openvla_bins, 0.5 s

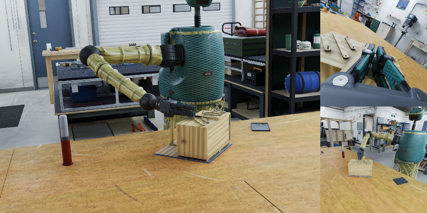R 145 20 1796, 88 18 -43, -46 12 -88, 6. Base. Camera 626, -5 -97 -22

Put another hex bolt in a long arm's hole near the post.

128 128 129 128 128 128 45 128 128 128
